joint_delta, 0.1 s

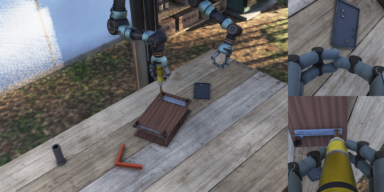R joints -6 15 107 16 -100 163, 382 -295 976, 0 2 -100, -93 -37 -1, 26, tips 0 -22 145, 12 23 146, -12 21 147. L joints 5 0 70 35 -78 43, 426 107 870, 0 -56 -83, -62 -65 44, 0, tips 0 5 128, 12 -3 130, -12 -4 130. Torso joints 943. Base. Camera 1487 -1192 2012, -64 45 -63, 62 78 -8

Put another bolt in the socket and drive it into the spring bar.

R498497487496513497483t500521490i500482494m500482493 L501499500498499502501t500499499i500500500m500502499 B500500500
